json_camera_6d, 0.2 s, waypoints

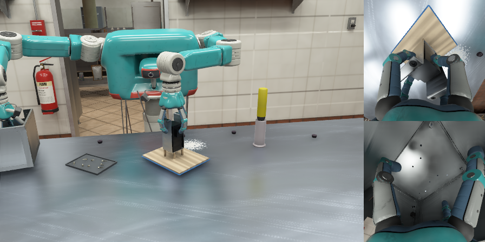R -595 60 997, 2 94 34, -94 13 -31, 119, tips 0 -61 117, 92 0 112, 0 71 123, -94 0 110. L -30 22 977, 2 94 34, -71 -23 67, 48, tips 0 25 122, 31 0 123, 0 -36 122, -32 0 122. Base. Camera 1229, -2 -94 -33
{"right": {"position": [-0.595, 0.060, 0.997], "rotation": [0.332, 0.309, -0.891, -0.943, 0.132, -0.305], "gripper": 0.119, "thumb": [0.000, -0.061, 0.117], "index": [0.092, 0.000, 0.112], "middle": [0.000, 0.071, 0.123], "ring": [-0.094, 0.000, 0.110]}, "left": {"position": [-0.030, 0.022, 0.977], "rotation": [-0.708, 0.252, -0.660, -0.706, -0.225, 0.671], "gripper": 0.048, "thumb": [0.000, 0.025, 0.122], "index": [0.031, 0.000, 0.123], "middle": [0.000, -0.036, 0.122], "ring": [-0.032, 0.000, 0.122]}, "base": [0.000, 0.000, 0.000]}

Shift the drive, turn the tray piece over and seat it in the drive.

{"right": {"position": [-0.595, 0.057, 0.997], "rotation": [0.332, 0.308, -0.891, -0.943, 0.131, -0.306], "gripper": 0.126, "thumb": [0.000, -0.119, 0.066], "index": [0.122, 0.000, 0.058], "middle": [0.000, 0.121, 0.057], "ring": [-0.121, 0.000, 0.058]}, "left": {"position": [-0.030, 0.008, 0.974], "rotation": [-0.708, 0.251, -0.660, -0.706, -0.226, 0.672], "gripper": 0.033, "thumb": [0.000, -0.001, 0.106], "index": [-0.009, 0.000, 0.099], "middle": [0.000, 0.006, 0.101], "ring": [0.008, 0.000, 0.099]}, "base": [0.000, 0.000, 0.000]}
